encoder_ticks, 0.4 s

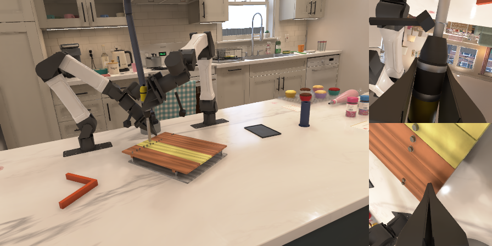R joints 79 -24 153 11 100 -80, 184 -34 53, 29 59 -75, -32 -69 -66, 0. L joints 45 7 101 27 32 -41, 263 -83 189, -33 -86 -38, 93 -36 0, 32. Camera 1169 -317 412, -88 38 -30, 41 91 -7
2947,1773,3791,2172,3182,1143,0,2558,2131,3199,2355,2415,1584,32

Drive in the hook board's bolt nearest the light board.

2947,1773,3791,2172,3182,1143,0,2558,2131,3203,2351,2415,1584,22
